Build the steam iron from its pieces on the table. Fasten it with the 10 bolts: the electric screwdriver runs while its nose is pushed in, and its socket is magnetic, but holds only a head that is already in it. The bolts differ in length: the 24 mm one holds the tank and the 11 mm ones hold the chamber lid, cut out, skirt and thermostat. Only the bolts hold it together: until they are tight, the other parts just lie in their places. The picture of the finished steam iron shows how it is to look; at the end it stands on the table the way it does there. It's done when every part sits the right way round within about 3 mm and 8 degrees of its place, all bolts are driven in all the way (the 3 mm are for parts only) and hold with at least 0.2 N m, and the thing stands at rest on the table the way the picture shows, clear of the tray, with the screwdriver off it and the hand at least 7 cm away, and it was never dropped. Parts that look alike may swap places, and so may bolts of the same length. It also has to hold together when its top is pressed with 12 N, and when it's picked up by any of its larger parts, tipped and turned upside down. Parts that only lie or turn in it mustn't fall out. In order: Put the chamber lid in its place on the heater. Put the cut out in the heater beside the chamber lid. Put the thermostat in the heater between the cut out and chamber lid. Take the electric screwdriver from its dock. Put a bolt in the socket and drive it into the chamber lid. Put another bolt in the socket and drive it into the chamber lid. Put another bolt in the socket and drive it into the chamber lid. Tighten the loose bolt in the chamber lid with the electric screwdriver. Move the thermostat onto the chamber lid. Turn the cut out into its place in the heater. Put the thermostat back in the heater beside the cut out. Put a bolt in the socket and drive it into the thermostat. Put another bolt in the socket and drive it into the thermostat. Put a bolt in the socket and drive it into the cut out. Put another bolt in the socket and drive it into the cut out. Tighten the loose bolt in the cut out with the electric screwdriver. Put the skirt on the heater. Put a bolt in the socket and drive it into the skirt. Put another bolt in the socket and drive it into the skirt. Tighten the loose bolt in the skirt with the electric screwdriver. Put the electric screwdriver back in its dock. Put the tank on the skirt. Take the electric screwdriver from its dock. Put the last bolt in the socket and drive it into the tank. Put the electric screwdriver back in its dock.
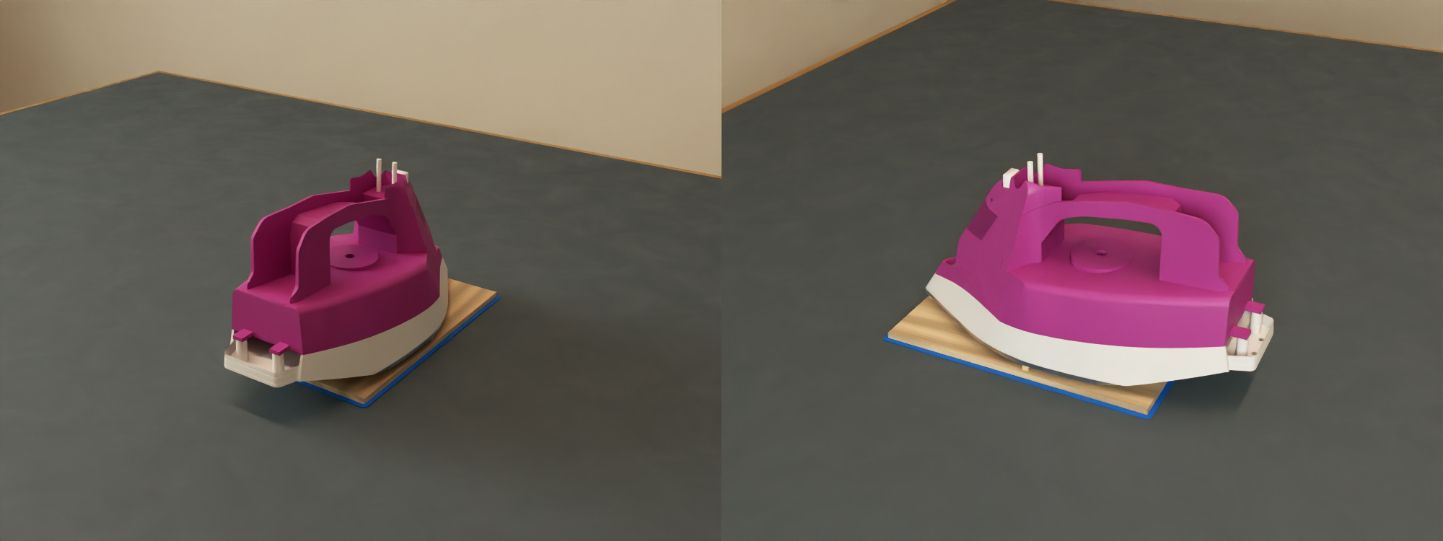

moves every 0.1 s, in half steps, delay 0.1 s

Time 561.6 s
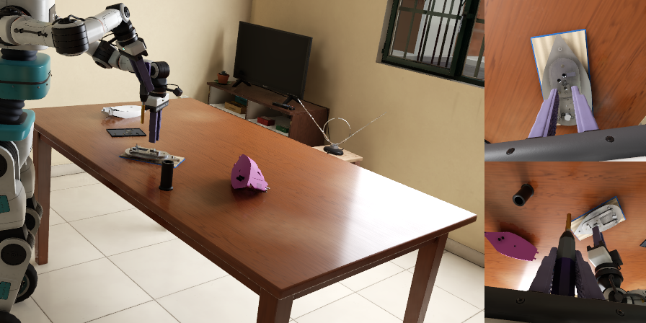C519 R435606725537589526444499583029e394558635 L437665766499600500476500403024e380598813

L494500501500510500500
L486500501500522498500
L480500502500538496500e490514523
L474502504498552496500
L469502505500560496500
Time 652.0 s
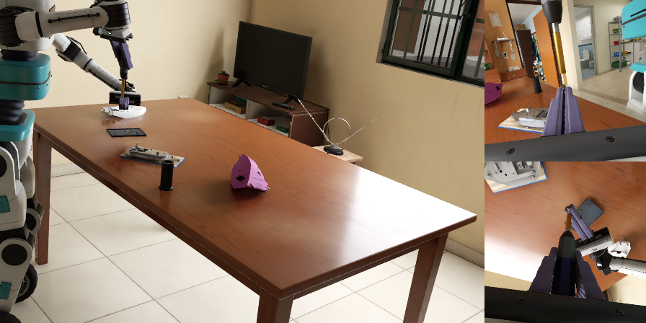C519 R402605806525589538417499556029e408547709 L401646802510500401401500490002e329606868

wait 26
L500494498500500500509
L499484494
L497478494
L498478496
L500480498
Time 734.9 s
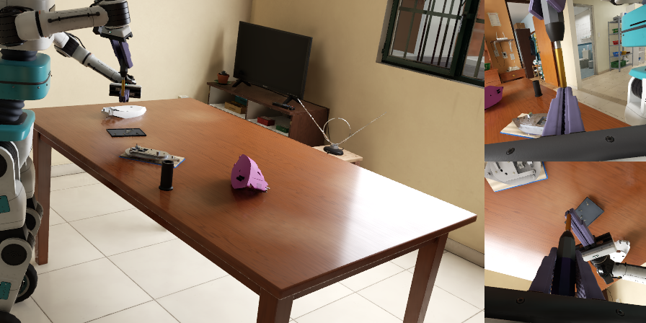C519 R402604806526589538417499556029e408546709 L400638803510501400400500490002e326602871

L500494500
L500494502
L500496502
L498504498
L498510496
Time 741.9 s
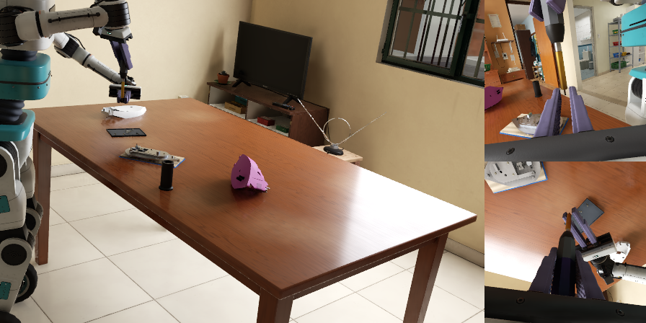C519 R402605806525589538417499556029e408547710 L400639802510501400400500490011e326603870

hold
R500498500
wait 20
R500496500 L500500502
R500490500 L499502508
R500484500 L496508518
R498478500 L495514530502500498500
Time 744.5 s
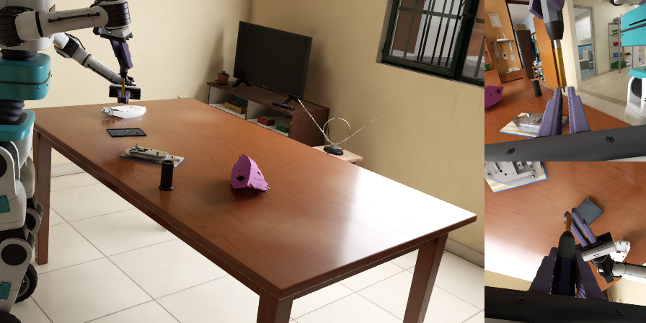C519 R402604806525589538417499556029e408547709 L400640804510501400400500490011e327603870

R498482498500500502500 L493524540510504495500e508488505
R503490494502500504500 L488532547523508492500
R514506483505498508500 L486542551533512487503
R523526470509496515500 L484552549544518482500
R532540459510494519500 L486554545550524478500
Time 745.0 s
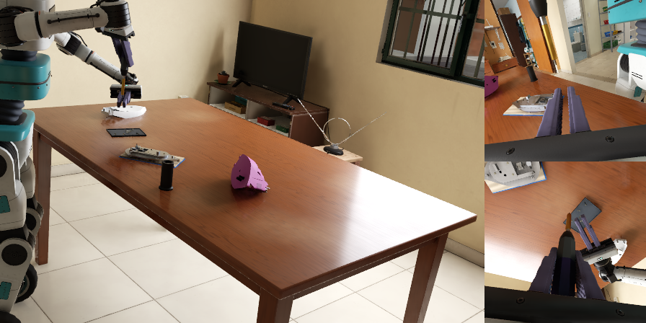C519 R404603804521589541417494555029e409547706 L397649816504519402400509498011e328600872

R536548451510494521500 L489550539552526476496
R541552445508494519500 L493546534552526476500
R543556442507496515500 L496542528554524477500
R547556440503498508500 L500538524554522475505
R545556442500500500500 L502532520554518475500
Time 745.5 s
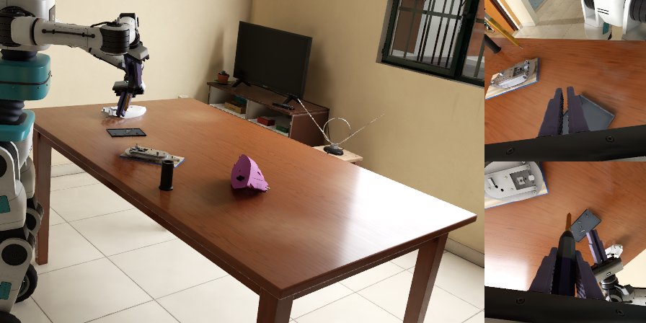C519 R415617789504587549417476550029e413563684 L395662826493564424408525530009e330592875

R545556442495502492500 L504530518556514477500
R550556438489506483500 L509528517558512479500
R549554440486508479500 L513524515558510479500
R540548451488506479500 L515520515558506479500
R529542466490504481500 L513518515560502479500
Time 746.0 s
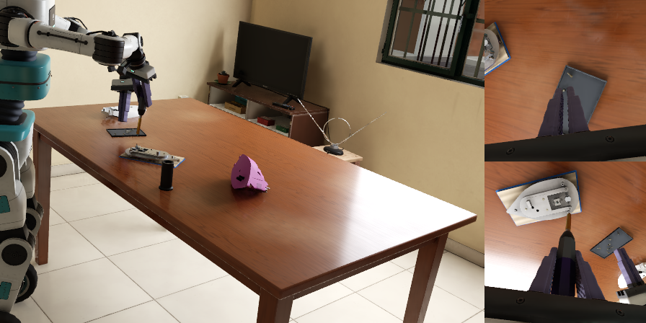C519 R428633774517589542417490555029e412569671 L398669831503595468418521554009e327585878

R520536482493504487500 L515514511560500481500
R511528491497504494500 L517510512558496483500
R506516497498502498500 L515510511556494485500
R502506500 L513506509545494488500
L509502507531494491500
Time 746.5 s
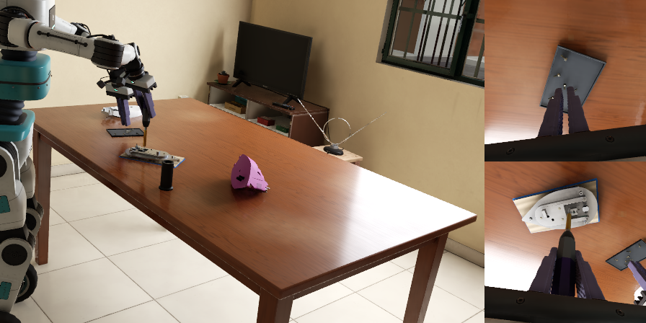C519 R432641770525589537418499557029e411571671 L402672834519596520419504559009e336590874

L506500505518496496500
R498498500 L502502502
hold
hold
hold
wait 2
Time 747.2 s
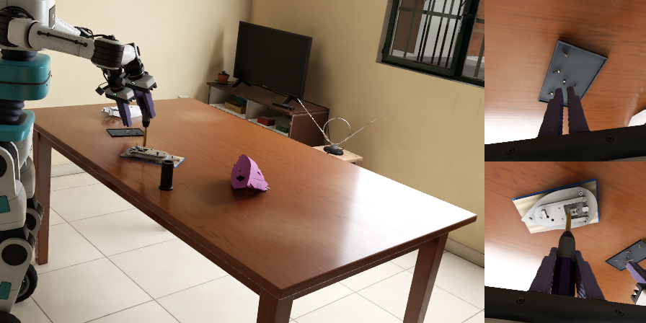C519 R432641770525589537418499557029e411572671 L403672835521593531418499557009e341593870

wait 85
R500500500 L502504502500504500500
R500502500 L506512505500512500500
R500504500 L507522509502522500500
R500506502 L507528509500528500500
R500504502 L507528509500526500500
R500502500 L505524506500516500500
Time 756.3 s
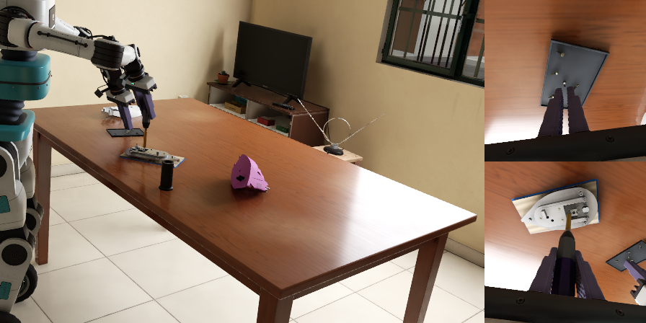C519 R432642770525589537418499557029e411572671 L405676836525593528427499569009e339593871

L504516500
R502502498 L502508500
L500504500
R500500500
L500504500500500500492
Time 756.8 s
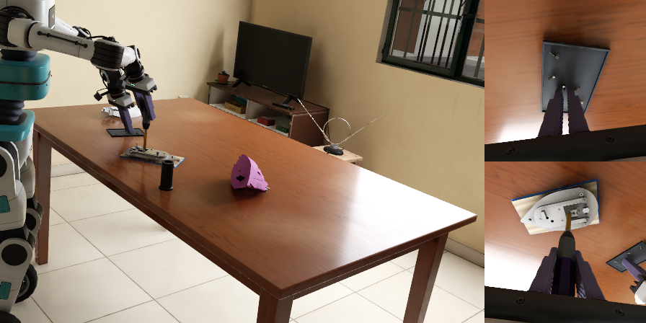C519 R432643770525589537418499557029e411573671 L405680837527593526432499574009e338593872

hold
hold
hold
hold
hold
hold
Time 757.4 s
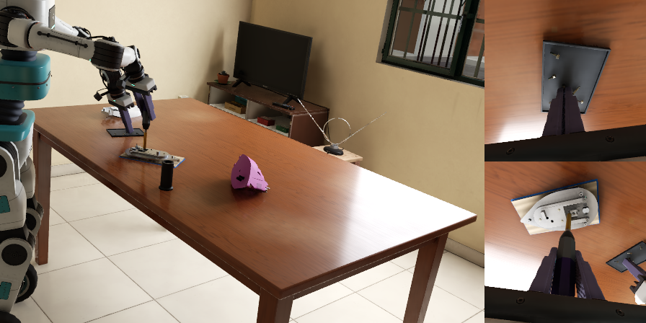C519 R432643770525589537418499557029e411573671 L406680837527593526432499574002e338593872

hold
R502500500
R500502502
R500502502
hold
hold
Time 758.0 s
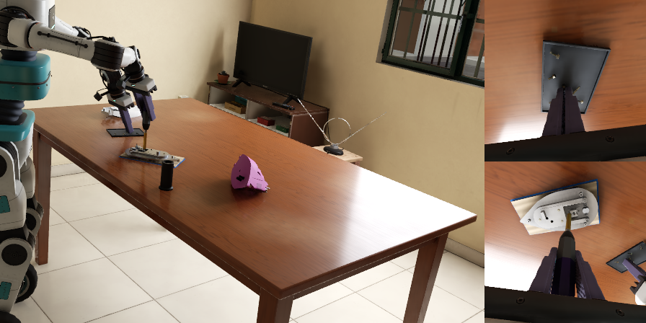C519 R432644770525589537418499557029e411573671 L406680837527593526432499574002e338594872

hold
hold
R500500500502500500500
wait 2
R500498502
hold
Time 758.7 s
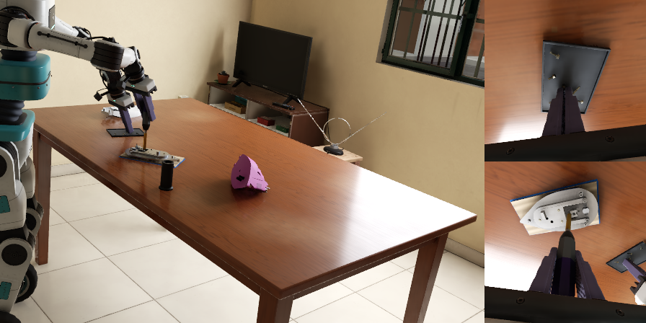C519 R432644770525589538418499557029e411573671 L406680837527593526432499574002e338594872

hold
hold
hold
hold
hold
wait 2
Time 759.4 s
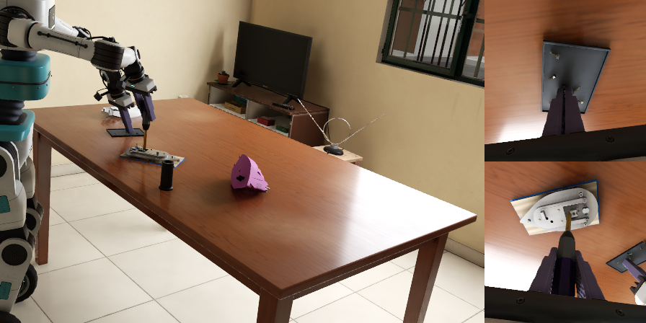C519 R432644770525589537418499557029e411573671 L406680837527593526432499574002e338594872

L498504500500500500514
L498504500500500500506
L498504500500500500507
L498502500
L498498500
L498496498
L498496498
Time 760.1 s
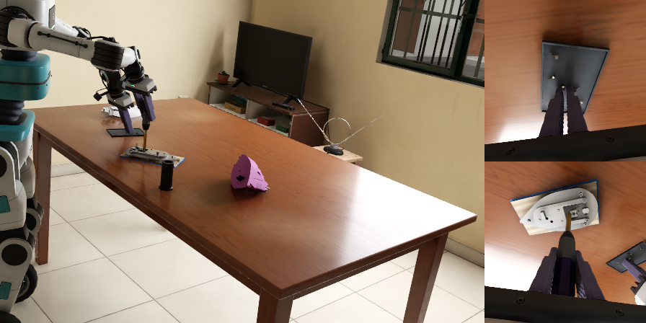C519 R432644770525589537418499557029e411573671 L405680837528592526433499574007e338593872

L498500498
hold
L500504500
L500504500500500500493
hold
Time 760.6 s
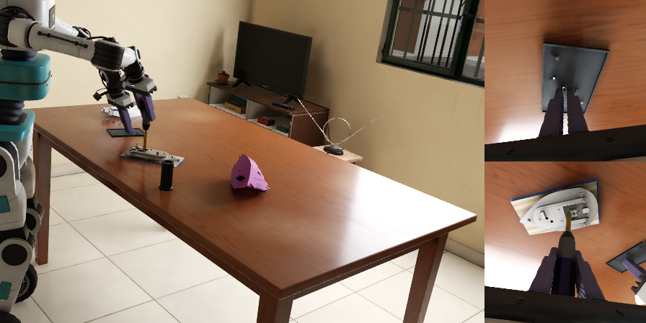C519 R432644770525589537418499557029e411573671 L405680836528592526432499574007e338594872

hold
hold
hold
hold
hold
